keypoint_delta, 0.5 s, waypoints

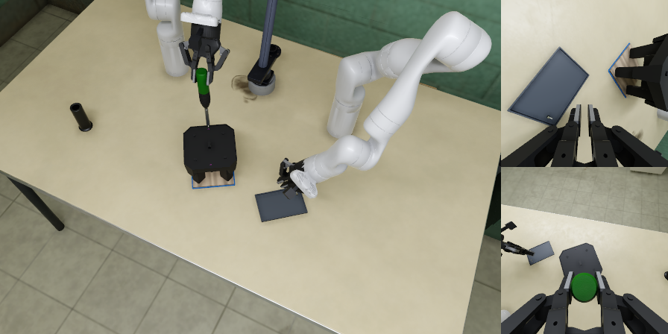R -124 857 810, -12 85 -52, -97 1 24, 31. L 109 1123 633, -48 85 22, -67 -52 53, 10. Camera 1987, 0 85 52, 100 -1 0

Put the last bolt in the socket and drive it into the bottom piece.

R497511504472501508531501493 L492498521540532465564520482
